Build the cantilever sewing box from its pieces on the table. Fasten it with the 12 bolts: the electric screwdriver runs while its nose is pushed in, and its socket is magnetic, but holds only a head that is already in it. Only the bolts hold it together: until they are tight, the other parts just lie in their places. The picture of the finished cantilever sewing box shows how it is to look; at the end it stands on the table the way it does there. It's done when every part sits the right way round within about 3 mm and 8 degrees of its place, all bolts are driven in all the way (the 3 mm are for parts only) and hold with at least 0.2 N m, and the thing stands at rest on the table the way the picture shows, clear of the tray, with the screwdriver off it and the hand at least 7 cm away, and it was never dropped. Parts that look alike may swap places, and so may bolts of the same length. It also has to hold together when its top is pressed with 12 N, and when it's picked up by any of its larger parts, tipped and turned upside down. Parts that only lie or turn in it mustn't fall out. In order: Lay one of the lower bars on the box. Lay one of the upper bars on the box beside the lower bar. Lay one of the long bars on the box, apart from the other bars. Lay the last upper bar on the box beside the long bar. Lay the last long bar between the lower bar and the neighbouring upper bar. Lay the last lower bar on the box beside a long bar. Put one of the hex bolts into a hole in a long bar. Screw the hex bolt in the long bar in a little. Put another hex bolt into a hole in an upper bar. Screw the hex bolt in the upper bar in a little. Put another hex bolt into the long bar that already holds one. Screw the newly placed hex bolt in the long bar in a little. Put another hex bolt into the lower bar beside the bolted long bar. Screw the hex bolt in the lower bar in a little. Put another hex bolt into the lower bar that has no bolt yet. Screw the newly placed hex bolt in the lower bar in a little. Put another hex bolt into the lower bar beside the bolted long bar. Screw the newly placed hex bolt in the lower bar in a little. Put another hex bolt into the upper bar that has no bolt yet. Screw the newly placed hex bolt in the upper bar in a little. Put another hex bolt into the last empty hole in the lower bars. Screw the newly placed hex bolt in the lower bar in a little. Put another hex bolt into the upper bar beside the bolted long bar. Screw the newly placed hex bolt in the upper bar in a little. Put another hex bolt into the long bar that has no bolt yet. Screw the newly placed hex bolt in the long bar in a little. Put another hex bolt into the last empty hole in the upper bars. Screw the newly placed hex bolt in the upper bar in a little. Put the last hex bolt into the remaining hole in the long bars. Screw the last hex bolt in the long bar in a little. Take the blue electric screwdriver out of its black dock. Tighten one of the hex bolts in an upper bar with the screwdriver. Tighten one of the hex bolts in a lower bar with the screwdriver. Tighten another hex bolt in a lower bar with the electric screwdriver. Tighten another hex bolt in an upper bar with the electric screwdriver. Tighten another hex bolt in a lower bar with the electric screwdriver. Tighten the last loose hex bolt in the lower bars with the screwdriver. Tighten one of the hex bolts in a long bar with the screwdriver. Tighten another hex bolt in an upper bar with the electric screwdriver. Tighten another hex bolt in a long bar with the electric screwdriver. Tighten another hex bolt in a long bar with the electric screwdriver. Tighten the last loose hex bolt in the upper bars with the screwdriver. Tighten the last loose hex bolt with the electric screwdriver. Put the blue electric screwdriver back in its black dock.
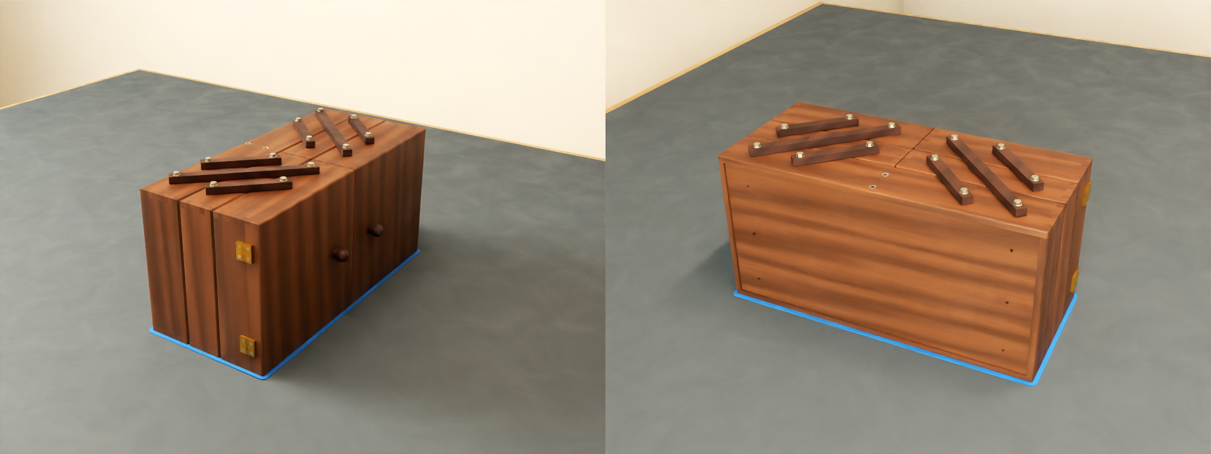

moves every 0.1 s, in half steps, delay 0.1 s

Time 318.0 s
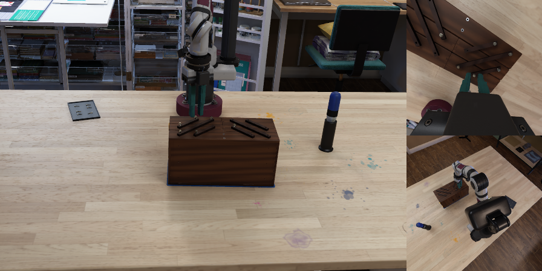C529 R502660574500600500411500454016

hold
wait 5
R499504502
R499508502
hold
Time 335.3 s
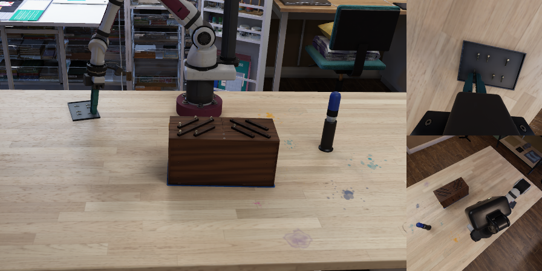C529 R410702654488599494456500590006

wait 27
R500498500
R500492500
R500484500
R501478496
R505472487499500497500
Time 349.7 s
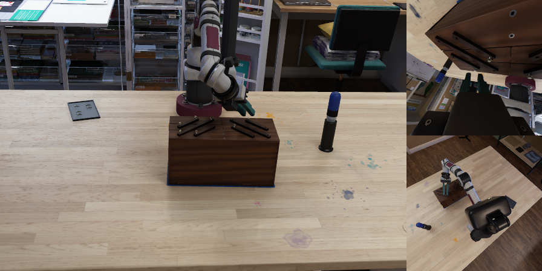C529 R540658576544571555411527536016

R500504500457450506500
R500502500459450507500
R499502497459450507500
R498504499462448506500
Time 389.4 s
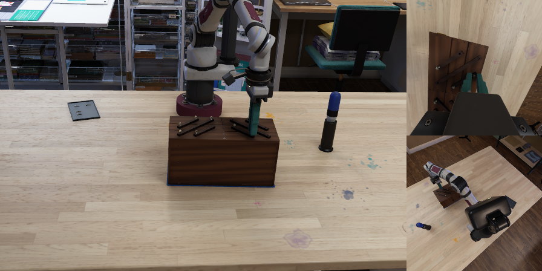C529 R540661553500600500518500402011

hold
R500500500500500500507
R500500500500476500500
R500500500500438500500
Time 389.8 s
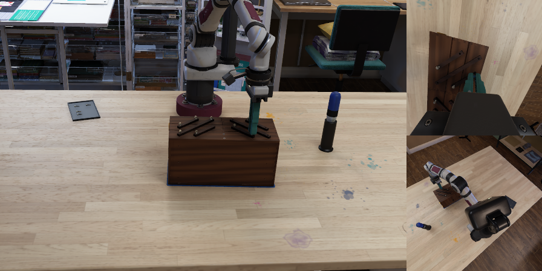C529 R540661553500600500520500402012

R500500500500414500500
R500500500500406500500
R500500500498406499500
R500500500498406499500
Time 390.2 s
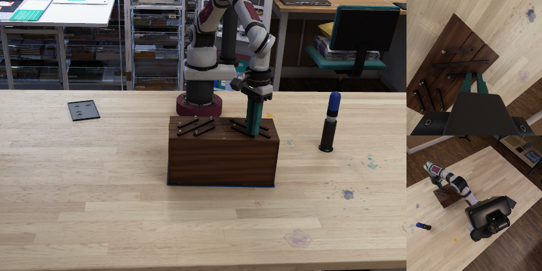C529 R540661552500600500573500432012

R500500500500430500500
R500502500500468500488
hold
hold
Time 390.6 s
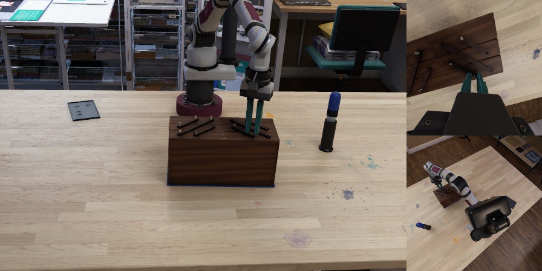C529 R540661552500600500594500466012

R500500500500500500500
hold
hold
R500502500
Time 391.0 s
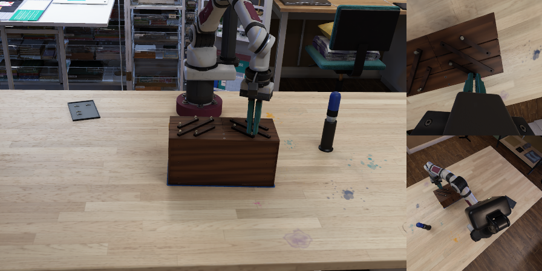C529 R540661552500600500594500467005

R500504500500530500500
R500504500500574500500
R500504500500604500500
R500504500500612500500
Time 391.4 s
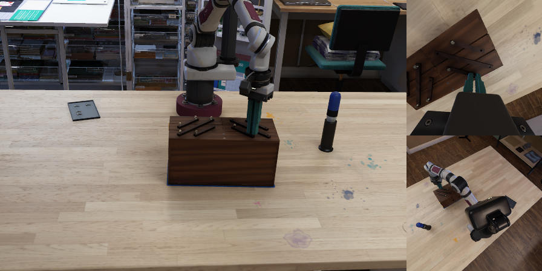C529 R540661552500600500577500437005

R500504500502614501500
R502504501502614501500
R502504501500614500500
R500504500500614500500
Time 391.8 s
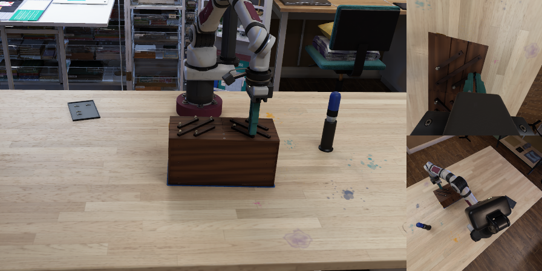C529 R540661553499600499495499400005

R500502500501616498500
R501502503501616498500
R501504503500614500500
R502504501503614499500
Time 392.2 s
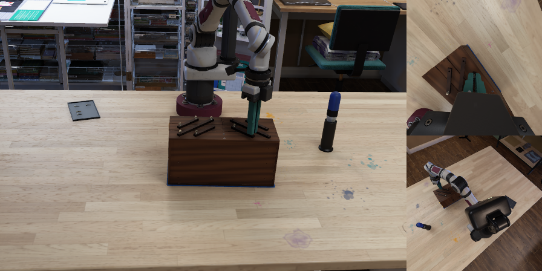C529 R541661553500600499422499437004

R500504500503614499500
R500504500500614500500
R500504500500612500500
R500504500500614500500
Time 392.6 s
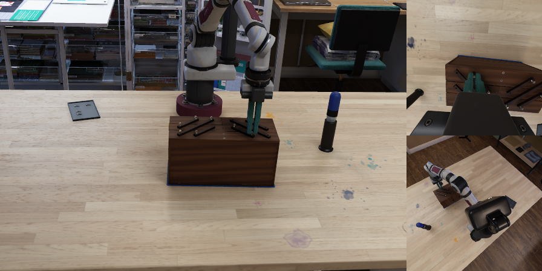C529 R541661553500600500401500516004

R500504500502614501500
R500504500500614500500
R500504500500614500500
R500504500500614500500
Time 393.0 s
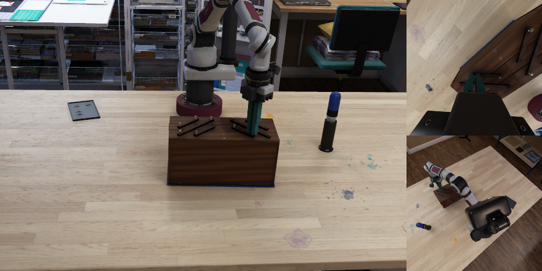C529 R541661553500600500446500584004

R500504500500612500500
R498504499500612500500
R498504499500614500500
R498504499500614500500
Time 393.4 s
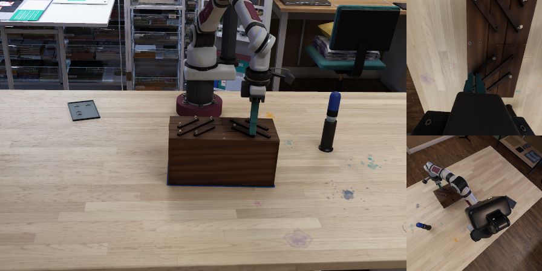C529 R541661552500600500525500597004

R498504499500614500500
R498504499500614500500
R500504500502614501500
R500504500502612501500
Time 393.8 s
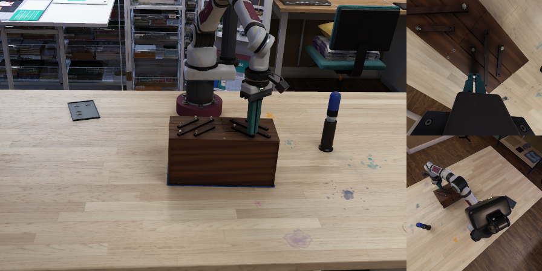C529 R541661552500600500589500546004

R500504500500584500500
R500504500500540500500
hold
hold
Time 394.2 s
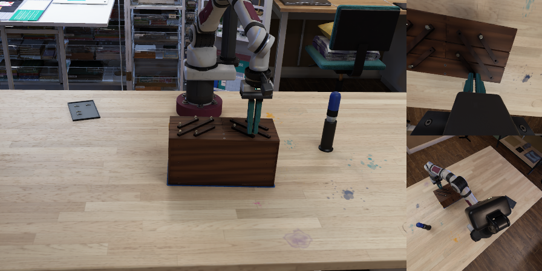C529 R540661552500600500600500509004

hold
hold
R500500500
R500496500
R500494500
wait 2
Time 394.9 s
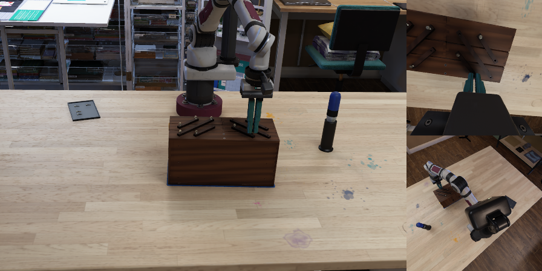C529 R540661552500600500600500510004

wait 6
R500502500
R500504500
hold
R500502500500500500515
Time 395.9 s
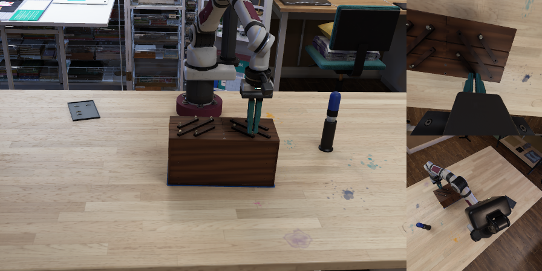C529 R540661552500600500600500510004

R500500500500500500509
hold
hold
hold
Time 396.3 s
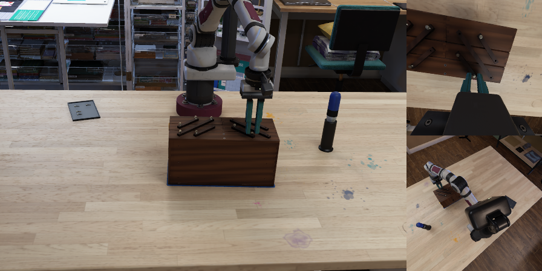C529 R540661552500600500600500510013

R500500500499468502500
R500500500499422502500
R500500500500394500500
R500500500501388498503
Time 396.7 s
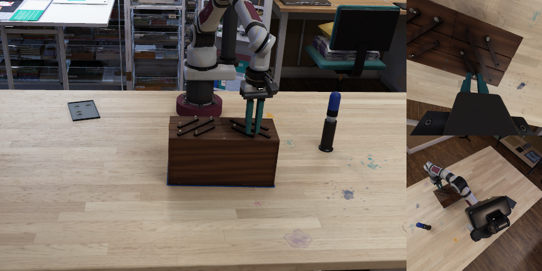C529 R541661552499600500589501545013

R500500500500386500500
R500500500498386499500
R500500500498388499496
R500500500500388500500
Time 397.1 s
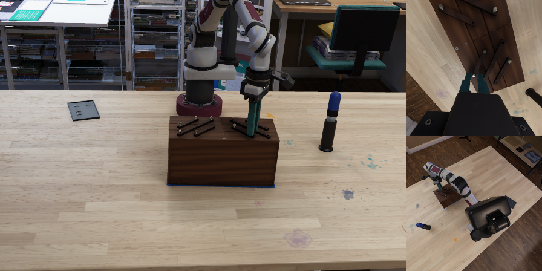C529 R541661552500600500537501593016

R500500500500386500500
R500502500500386500500
R500500500500388500500
R500500500500388500500
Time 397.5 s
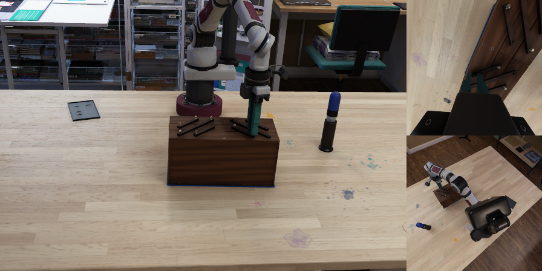C529 R541661552500600499456501590012

R500500500500386500500
R500500500500386500500
R500500500500386500500
R500500500500388500500
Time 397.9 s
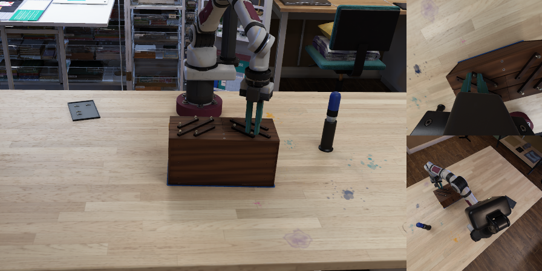C529 R541661553500600500401500517012

R500500500499388502500
R499500502497388501500
R499500502500420500500
R500498500500464500488
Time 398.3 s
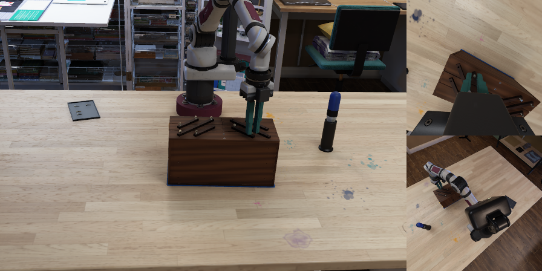C529 R541661553500600500415500448012

hold
R500500500
hold
R500500500500500500507
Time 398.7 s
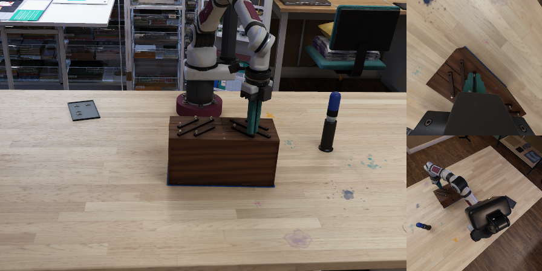C529 R541661553500600500424500435005

R500500500500472500500
R500502500500434500500
R500502500500412500500
R500500500500408500500
